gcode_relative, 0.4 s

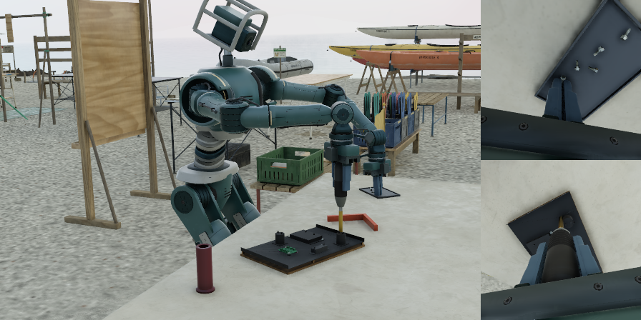R 558 -333 947, 0 0 -100, 80 -60 0, 36. L 522 260 776, 6 -3 -100, 41 91 0, 2. Base. Camera 1062 -1982 1379, -44 88 -20, 90 44 -3

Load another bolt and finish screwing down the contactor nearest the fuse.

T1 G91 G1 X0.1 Y-0.2 Z-3.4 A0.0 B0.0 C0.0 S0.4
T2 G91 G1 X0.0 Y0.0 Z0.0 A0.0 B0.0 C0.0 S0.0
